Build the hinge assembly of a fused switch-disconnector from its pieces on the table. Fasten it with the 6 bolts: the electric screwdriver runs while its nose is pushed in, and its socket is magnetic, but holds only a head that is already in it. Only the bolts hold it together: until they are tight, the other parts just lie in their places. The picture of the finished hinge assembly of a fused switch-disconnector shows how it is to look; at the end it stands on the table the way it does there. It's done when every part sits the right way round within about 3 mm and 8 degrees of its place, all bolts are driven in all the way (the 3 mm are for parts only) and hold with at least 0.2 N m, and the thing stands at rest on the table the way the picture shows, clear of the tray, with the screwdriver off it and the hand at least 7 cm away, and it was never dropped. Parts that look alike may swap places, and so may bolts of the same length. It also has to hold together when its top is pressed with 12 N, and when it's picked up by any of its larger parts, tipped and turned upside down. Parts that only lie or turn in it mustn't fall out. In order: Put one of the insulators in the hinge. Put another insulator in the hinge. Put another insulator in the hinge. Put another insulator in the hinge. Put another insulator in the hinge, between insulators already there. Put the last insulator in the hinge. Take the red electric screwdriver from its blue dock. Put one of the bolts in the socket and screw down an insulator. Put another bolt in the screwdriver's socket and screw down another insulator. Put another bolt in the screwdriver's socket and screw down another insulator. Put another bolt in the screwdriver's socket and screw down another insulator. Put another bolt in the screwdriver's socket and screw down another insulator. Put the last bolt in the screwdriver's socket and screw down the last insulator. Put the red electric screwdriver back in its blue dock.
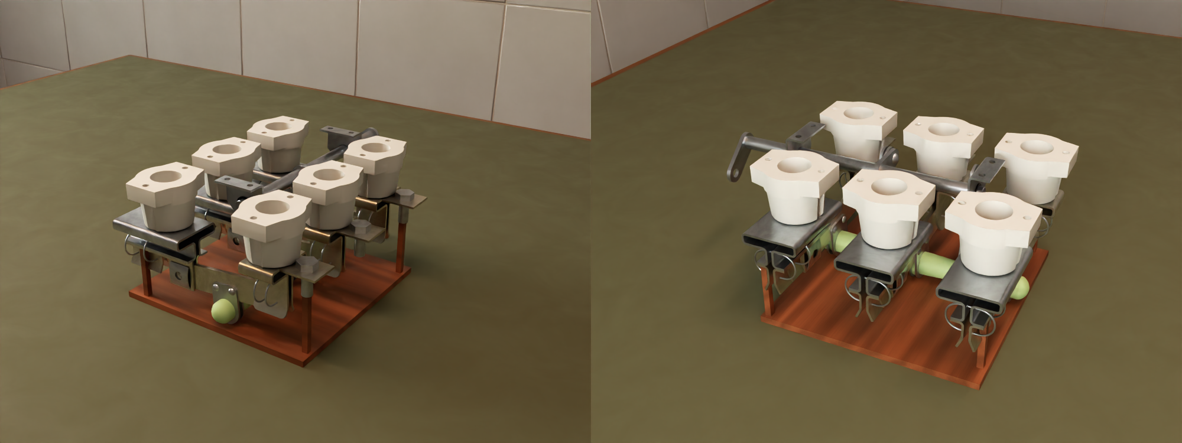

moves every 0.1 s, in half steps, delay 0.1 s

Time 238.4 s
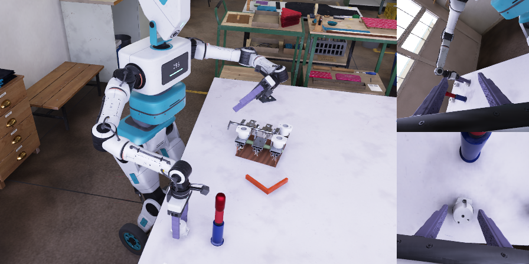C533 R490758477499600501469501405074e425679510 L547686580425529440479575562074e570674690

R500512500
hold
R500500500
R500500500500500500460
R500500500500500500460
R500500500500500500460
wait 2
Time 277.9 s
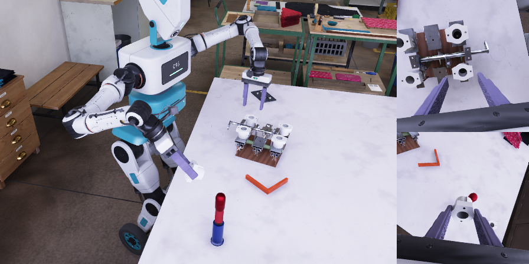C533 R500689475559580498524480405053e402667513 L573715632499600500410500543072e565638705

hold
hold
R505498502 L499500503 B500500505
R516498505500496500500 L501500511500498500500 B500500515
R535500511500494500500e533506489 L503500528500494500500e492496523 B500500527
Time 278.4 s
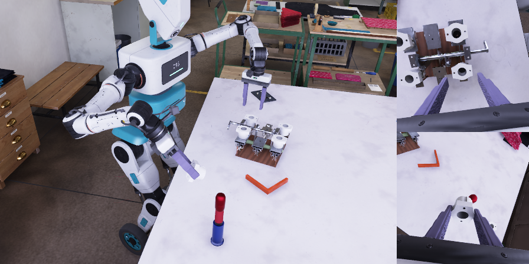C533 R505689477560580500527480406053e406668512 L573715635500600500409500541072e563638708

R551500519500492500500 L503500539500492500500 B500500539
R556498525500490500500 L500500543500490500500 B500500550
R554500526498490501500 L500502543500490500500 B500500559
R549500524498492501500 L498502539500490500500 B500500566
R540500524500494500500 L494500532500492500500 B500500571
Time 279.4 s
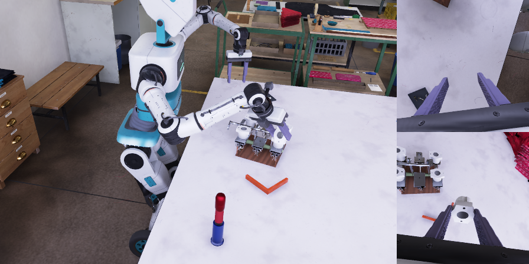C533 R591689538549581534576480438053e491670512 L556715707500600500402500481072e509640764

R487498484500502500500 L507500487500504500500 B500500560
R482500474502506499500 L512498480500506500500 B500500552
R477500465502508499500 L516498475501506502500 B500500542
R473500458500508500500 L519500472501508502500 B500500531
R472500451500508500500 L523500467500510500500 B500500519
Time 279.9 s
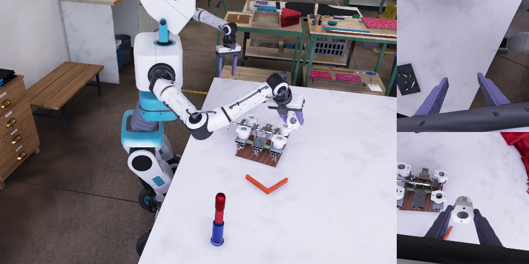C533 R603689558544580540583480448053e507670517 L547715721499600500405499468072e492639769

R469500446500508500500 L526500464500510500500
R468498449500510500500 L525500466500510500500
R474498459500508500500 L519500472499508498500
R485500476 L510500485
L504500495
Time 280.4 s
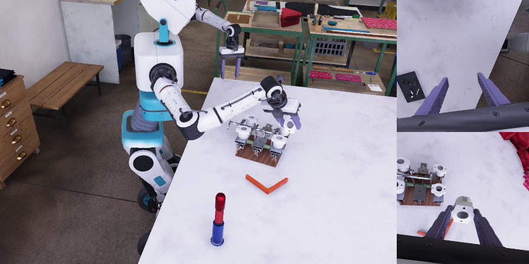C533 R597688548547580537580480443053e498667513 L552715714500600499403499474072e497638765

L502500499500500500500
R497500499500502500500 L501500497
hold
hold
hold
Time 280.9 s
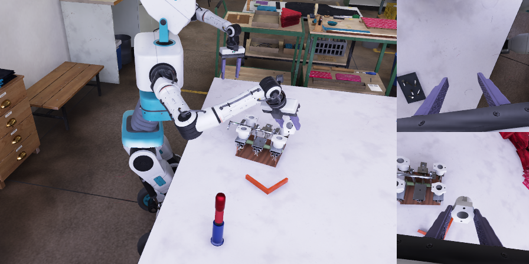C533 R597689548547580537580480443053e497667513 L552715714500600499403499474072e498638764

hold
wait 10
R500502504499504503500
R498506510499508507500
R494514519499516516500
R490522528499526523500
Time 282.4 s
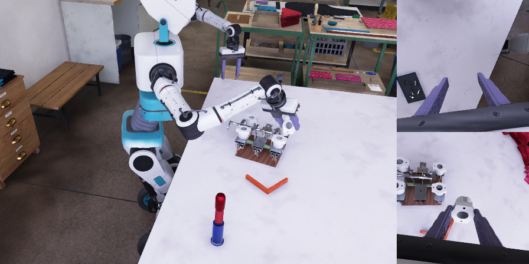C533 R596690550544584534577485438053e500667514 L552715714500600500403500474072e498638764

R486526537498532530500
R484530542498536535500
R483530545496540536500
R481530546496540536500
R481530546497540538500
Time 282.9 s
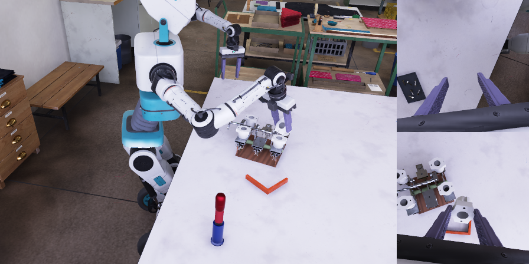C533 R592698561524595518552503415053e515670522 L552715714500600500403499474072e498638764

R482532548497540538500e557498544
R481530549497538538500e549486542
R481528549496538536500e543480538
R481528549498540535500e540478538
R481528551498540535500e538480541
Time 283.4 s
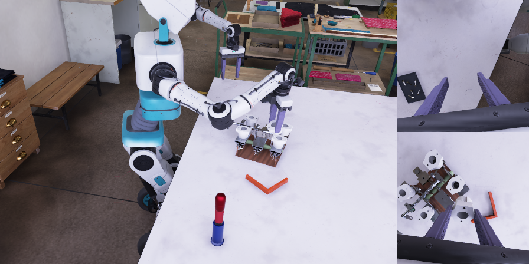C533 R586707574495599511514512402053e528667533 L552715714499600500403499474072e498638764

R480524551499540537500e536478542 Le500498500
R480526551499540537500e534480543
R481524551496540536500e532486544 Le499508498
R482524552498538535500e529486546
R484528547498534530500e523498540 Le499508498
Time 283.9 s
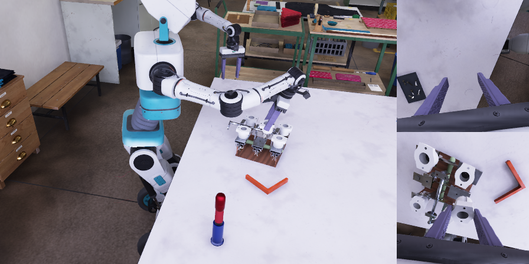C533 R581713588466593516473507404053e537662546 L552715714499600500403499474072e498637764

R487530541498528526500
R491540525499520519500
R497542515500512509500
R497546506
R498542501500502500500
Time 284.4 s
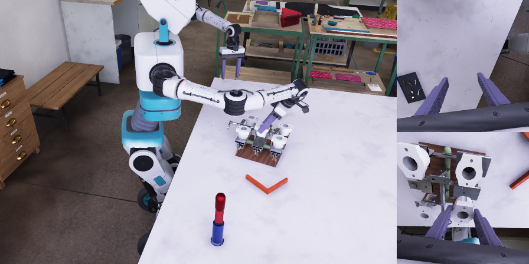C533 R579724595456587521457500410053e540667551 L552715714500600500403500474072e498638764

R500532500
R500520500e502502504
R500510500 Le500500500
Re501498502
Le499506498
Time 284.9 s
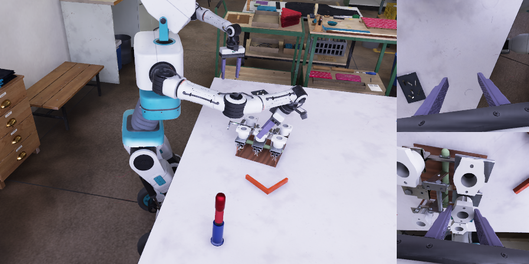C533 R579730595456587522456500410053e540669552 L552715714499600499403499474072e498637764

Re504494503
Re504494503
hold
R500500500
hold
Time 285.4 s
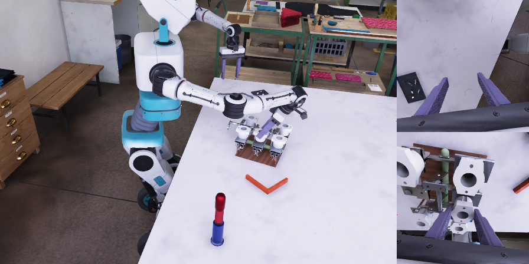C533 R579729595456587522456500410053e540669551 L552715714500600499403499474072e498637764

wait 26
R501504502501500502500
R502510504
R503510501501500502500
R502508499
R501504502
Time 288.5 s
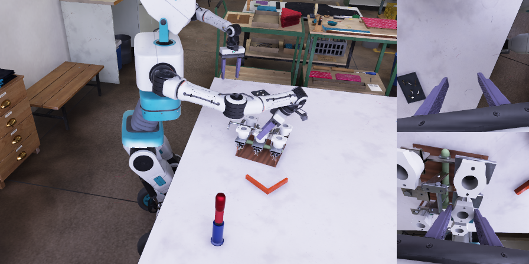C533 R579731595455586522456500410053e541670553 L552715714500600499403499474072e498638764

R499502503
hold
R497502499
hold
R499502498
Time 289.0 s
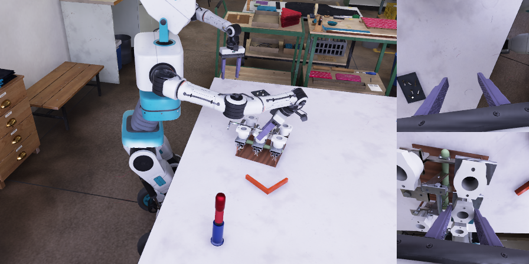C533 R579732596455587522456501410053e540670552 L552715714500600499403499474072e498638764

hold
R500504500e500494500
hold
hold
hold
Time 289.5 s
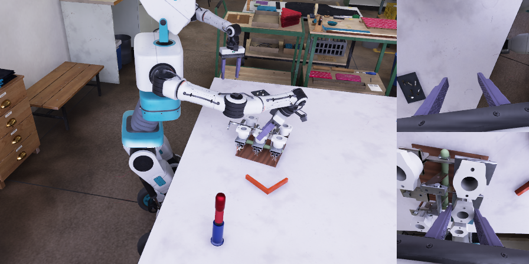C533 R579732595455586522456501410053e541669552 L552715714500600499403500474072e498638764

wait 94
R500506500500500500514
R500506500500500500510
hold
hold
hold
hold
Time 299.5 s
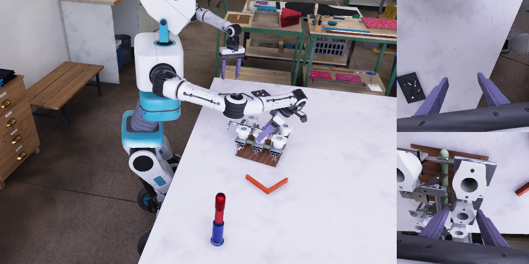C533 R579733595455586522456501410063e541670552 L552715714500600499403499474072e498638764

R500496500
R500492500
R500486500
R500478500
R500466500
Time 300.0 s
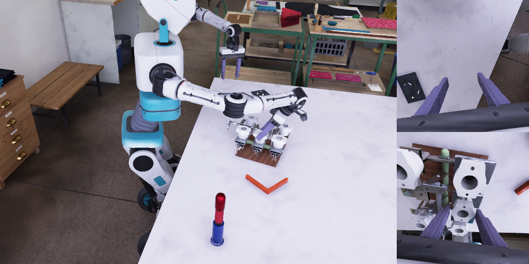C533 R579729596455587522456501410063e540669552 L552715714500600499403499474072e498638764

R500452500
R500444500
R500444500
R500454500
R500466500
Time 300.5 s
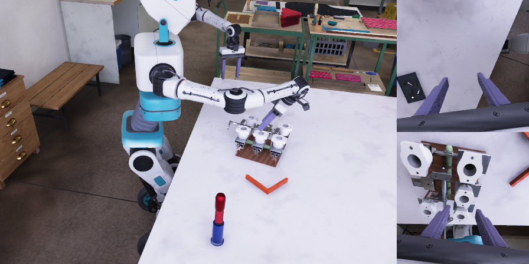C533 R579716595455587522456501410063e541663552 L552715714500600499403499474072e498638764

R500480500
R501492502
hold
R500500500
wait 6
R500500504 L497500504 B499500506
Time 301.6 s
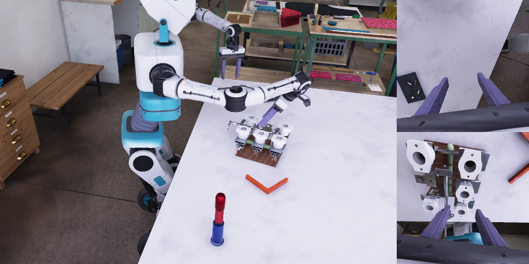C533 R579713596455586522456501410063e541662552 L552715714500600499403499474072e498638764

R504500516500498500500 L492500511500496500500 B497500518
R511500533500492500500 L484500525500492500500 B495500531
R513498545500490500500 L475500534500492500500 B492500542
R511498546500490500500 L471502536500492500500 B490500551
R507500544499490498500 L471500531500490500500 B489499560
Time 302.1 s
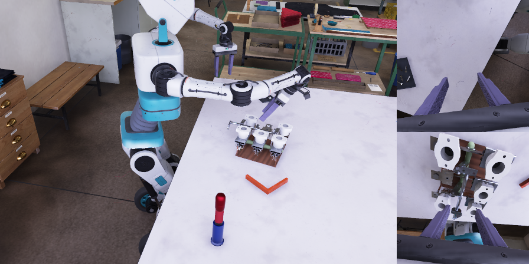C533 R583713616452586515471501404063e551662574 L537715729500600499409499459072e472639773

R505500540499492498500 L473498526500490500500 B489499567
R503500537500492500500 L476500519500492500500 B488499572
R500500530500494500500e499490537 L479500516 B487499575
R497500520499496498500 L482500509501496502500 B486499576
R498500510 L490500503 B487499575
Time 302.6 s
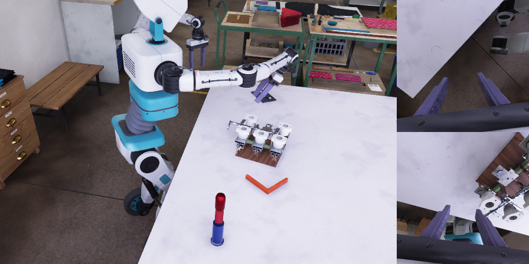C533 R577713660449586498505501400063e557660614 L497715751500600499427500431072e421640773

R502504499 L500502500 B488499571
R504500491502502499500 L510500497500502500500 B489499565
R506500481502504499500 L517500493500504500500 B490500557
R509500475500506500500 L523498492500506500500 B491500548
R513500468500508500500 L531498490500508500500 B493500538
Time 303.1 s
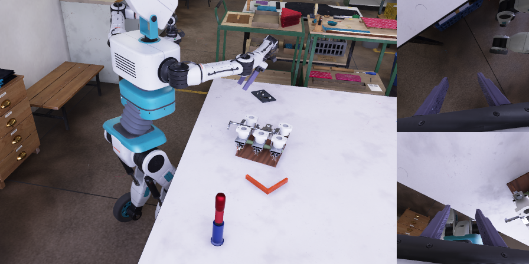C533 R564713688452587486528500404063e558661634 L464715757500600499446499416072e389640762

R516500462501510502500 L537500489500508500500 B495500527
R520500456501510502500 L542500489500510500500 B498500514
R520502453500510500500 L545500490500510500500 B497500504
R519500458500510500500 L540500490500510500500 B490500499
R511498469 L527500490 B479500499
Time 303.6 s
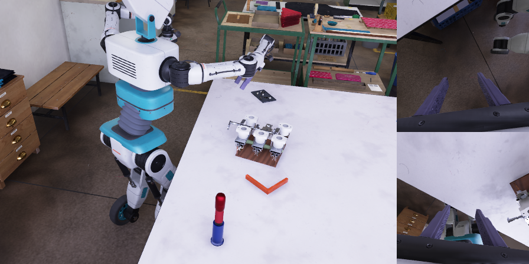C533 R563713684452587487526500403063e561662624 L465715755500600499444499417072e392638758

R502496483500502500500 L512498493502504499500 B467500500
B457500501
R496500497 B449500501
R498500496 B443500500
B438500500
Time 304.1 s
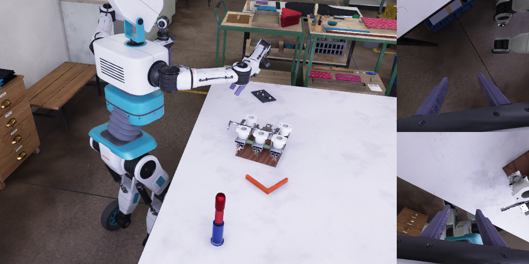C533 R550713665451586488524500403063e545662604 L453715738500600499442499419072e377638741

B435500500
B434500500
B436500500
B439500500
B444500500
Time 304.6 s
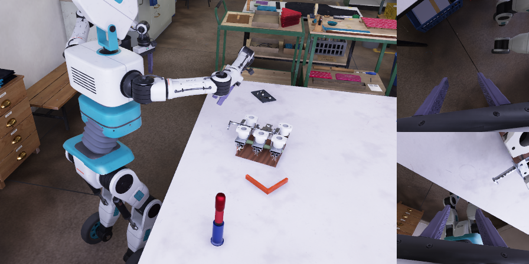C533 R525713638451587488524500403063e521662578 L429715712500600500442500419072e353638715

B450500501
B458500501
B468500500
B479500500
B490500500
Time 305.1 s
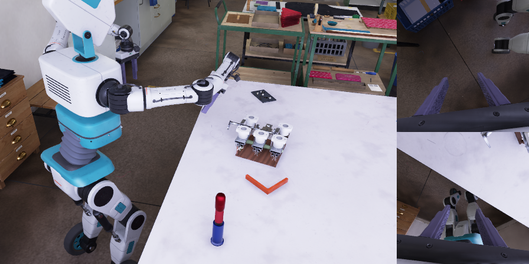C533 R509713621452587488524501403063e507662563 L413715695500600500442500419072e339638699

R503502501 L504502500 B500500496
R504502491500504500500 L512502498498502501500 B507500487
R510502477501506502500e506494469 L524500494498506501500 B513499476
R513500464501508502500 L533500489500508500500e533496494 B518499465
R513502459500510500500e507500453 L538500487500508500500 B522499454
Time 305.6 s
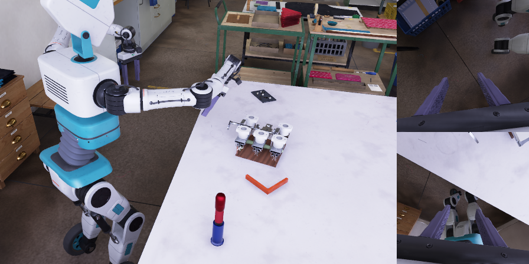C533 R514713613450587493516501401063e510662552 L424714694500600499436499424072e355636704

R510502459498510501500 L535502486501508502500 B526499445
R506496460501508502500 L533498485500508500500 B530498438
R503502462501506502500 L527502483500508500500 B533498432
R502502470500506500500 L524500485500508500500 B536498427
R499500476498506501500 L519500488502506499500 B537497424
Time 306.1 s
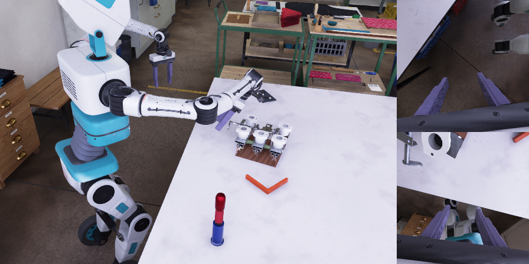C533 R531713580450586508485501401063e511662520 L470715685499600499415499447072e409636714

R498500483498504501500 L511500492 B538497423
R499500489500502500500 L507500492499502498500 B537497423
L501500497 B536498426
R500498504 L496500505500500500500 B534498430
R502500512500496500500 L494498510500498500500 B531498436
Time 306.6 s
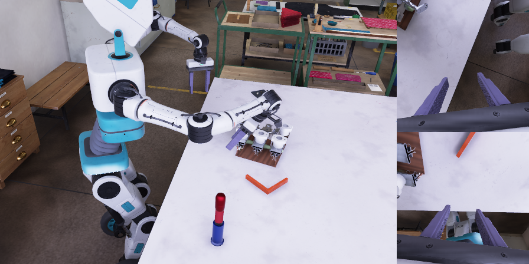C533 R541713546456587523455501411063e504663496 L515715665499600499403499476072e463636711

R507500517500494500500 L491500514500496500500 B528498443
R511500521500494500500 L487500518500494500500 B524499452
R515498528500494500500 L484500526502492499500 B519499462
R516498535498492501500 L483500532499492498500 B513500473
R518498538498490501500 L481498533499490498500 B507500484
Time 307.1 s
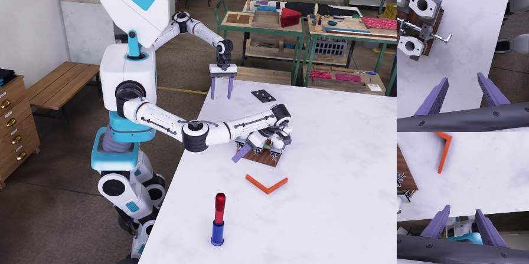C533 R547713531459586529443501418063e504662490 L537715652499600500401499489072e490637708

R520500542500490500500 L481498537500490500500
R518500538499492498500 L482498534500492500500
R513500529499494498500 L486500525500494500500
R508500516500496500500 L491500514500496500500
L496500505
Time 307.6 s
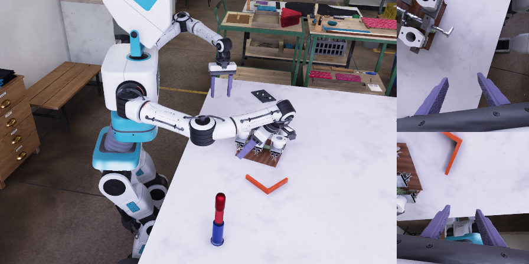C533 R551713538457586526448500414063e510662499 L535715658500600499401500483072e485638714

hold
R500500500 L500500500
R501500502
hold
hold
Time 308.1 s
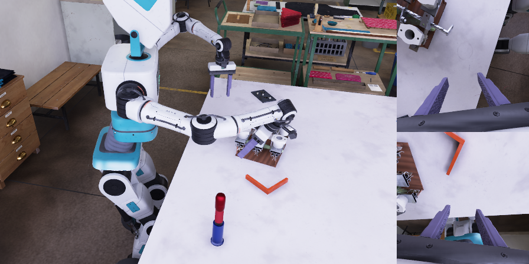C533 R552713539457586526448500414063e510662499 L535715659500600499401500483072e485638714

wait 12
R500500496
R503500485499498498500
R508502469500494496504e497490495
R512506446499488494500 Le500500500
R513510423497486490508e491492487
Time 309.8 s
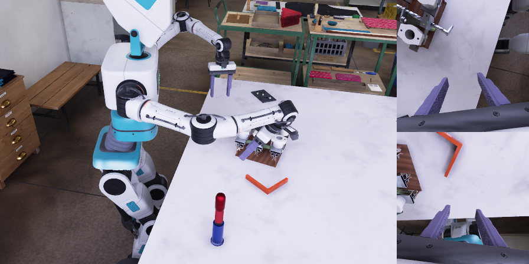C533 R553714532458588524453501412067e509661498 L535715659500600499401500483072e486637714

R515510408498484488500 Le498504501
R513510400500482487503e485490476
R508516396498480488500 Le498508501
R505512398497480486504e479490473
R498518397496482488500 Le498506501
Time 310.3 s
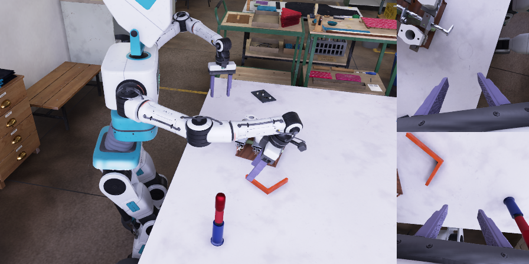C533 R556717505465592517469505405078e505660491 L534715659500600499401500483072e485639714

R494516399497482486504
R488520400497480486500
R483524400496480488500
R481522404496482488500
R475522405498484488500
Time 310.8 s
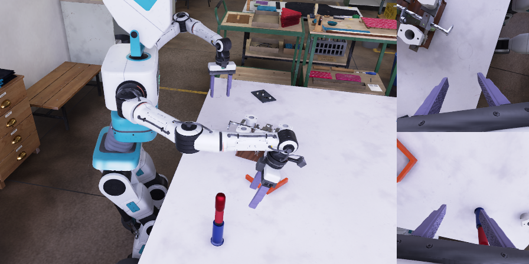C533 R552723477474596509487506401082e495660481 L535715659500600499401500483072e486638714

R469522403498484488500
R466524405498482488505
R461526410498482488500
R457524410497484490500
R456526412497484490500
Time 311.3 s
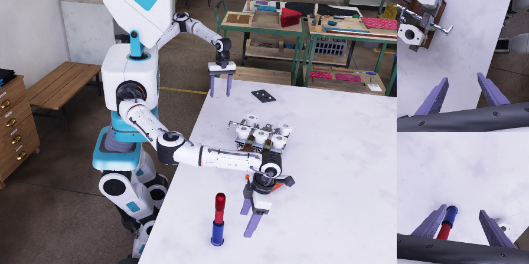C533 R542729452483599505503505400087e481663471 L535715659500600499401500483072e486638714

R455526415499484489497
R451526415499486489500
R449524416497486490500
R447526417497486490500
R448526423497486490500
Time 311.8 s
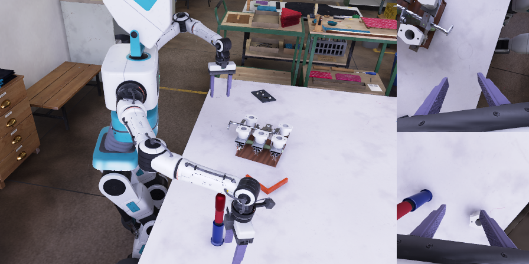C533 R529737428493600502518503402084e468664465 L535715659500600499401500483072e486638714

R450522431497488490500
R459518445498490492500
R471512463
R484508479499496498500
hold
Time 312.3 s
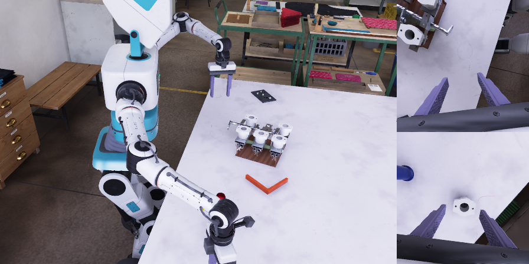C533 R520741416498600501526501404084e462665463 L535715659500600499401500483072e485638714

hold
R500500500
hold
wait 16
R500508500
R500516500
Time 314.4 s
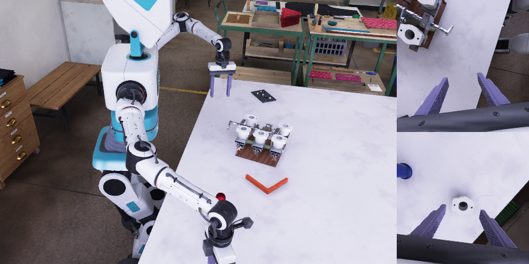C533 R520741415498600500527501404084e462665463 L535715659500600499401500483072e486638714

R500530500
R503540501
R503544501502500499500
R502542499
R502532499
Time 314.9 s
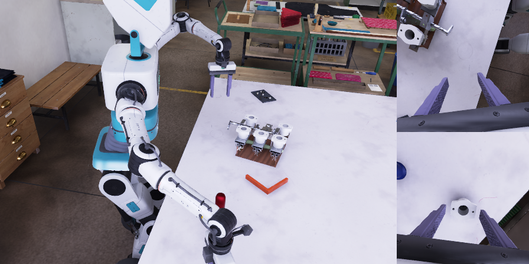C533 R520751415499600501526502404084e466668464 L535715659500600499401500483072e486638714

R499520498499500498500
R499508498
R500502500
hold
R500500500500500500460
R500500500500500500460
